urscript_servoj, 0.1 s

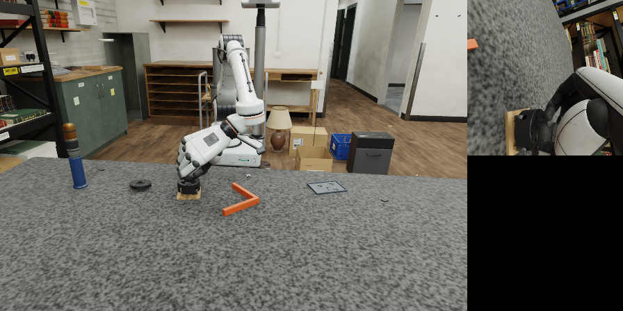R joints -16 27 93 -81 80 45, 663 -30 60, -26 -50 -83, 83 -56 8, 0, tips 25 51 153, 26 80 155, 9 62 100, -14 57 89, -30 56 81. Torso joints 330. Base. Camera 1521 212 487, -92 -11 -36, -12 99 1
servoj([-0.2794, 0.4797, 1.6294, -1.4135, 1.3993, 0.7830])
rq_move(255)
set_thumb([0.025, 0.051, 0.153])
set_index([0.026, 0.080, 0.155])
set_middle([0.009, 0.062, 0.100])
set_ring([-0.014, 0.057, 0.089])
set_little([-0.030, 0.056, 0.081])
set_torso([0.330])
set_base([0.000, 0.000, 0.0000])

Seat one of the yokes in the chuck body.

servoj([-0.2798, 0.4796, 1.6302, -1.4150, 1.3993, 0.7846])
set_thumb([0.026, 0.064, 0.147])
set_index([0.028, 0.067, 0.149])
set_middle([0.009, 0.062, 0.096])
set_ring([-0.014, 0.058, 0.085])
set_little([-0.029, 0.057, 0.077])
